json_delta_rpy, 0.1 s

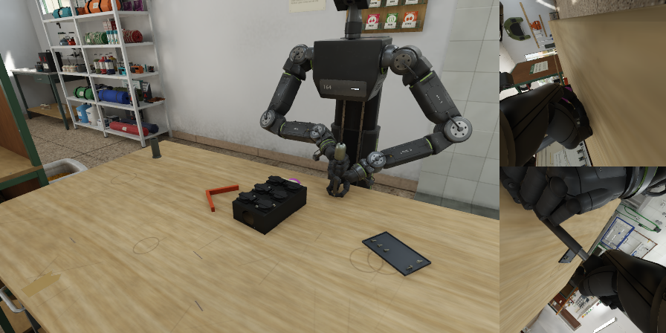R 475 121 121, 95 13 -28, -20 95 -23, 0, tips 30 53 86, 16 29 61, 5 26 63, -7 22 59, -18 23 58. L 408 103 5, 85 2 -53, -2 100 0, 0, tips 16 -34 90, 17 -45 91, 5 -38 53, -9 -36 47, -18 -35 43. Base. Camera 1338 426 577, -72 -55 -42, -59 81 -5

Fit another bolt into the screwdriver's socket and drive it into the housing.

{"right": {"position": {"x": -0.1, "y": 0.0, "z": -0.9}}}
